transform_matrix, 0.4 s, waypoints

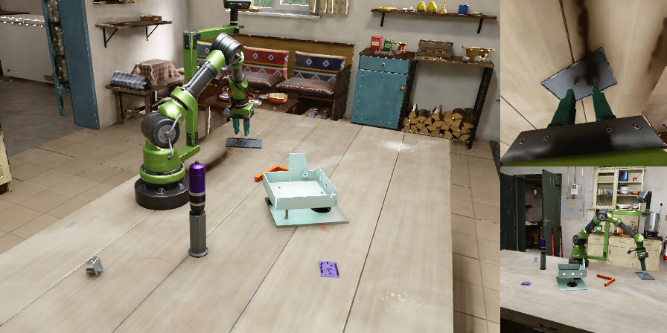R 16 521 818, -2 26 -97, -100 -5 1, 32. Camera 668 -895 1361, -36 84 -41, 91 41 4
matrix: 0.045 -0.999 -0.022 0.016 -0.965 -0.049 0.256 0.521 -0.257 0.010 -0.966 0.818; gripper: 0.032

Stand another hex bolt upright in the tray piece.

matrix: 0.081 -0.996 -0.028 -0.011 -0.960 -0.086 0.268 0.545 -0.269 0.005 -0.963 0.801
